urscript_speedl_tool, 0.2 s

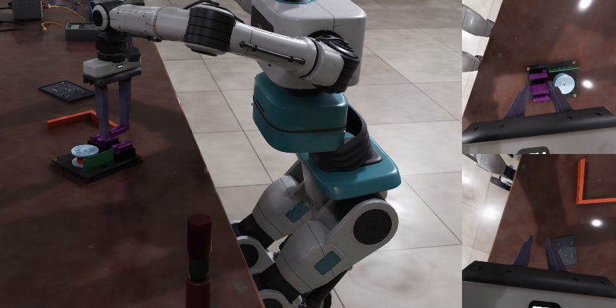R -282 631 2006, -1 100 1, -88 0 -47, 32. L -239 677 1586, 1 100 0, -66 0 -75, 50. Base. Camera 758, 2 42 91, 100 -4 0

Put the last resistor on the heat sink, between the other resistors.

speedl(in_tool([0.000, 0.000, 0.000, 0.00, 0.00, 0.00]), a=5) # right
rq_move(191) # right
speedl(in_tool([-0.004, 0.004, 0.043, 0.00, 0.00, 0.00]), a=5) # left
rq_move(180) # left
set_base([0.000, 0.000, 0.00])
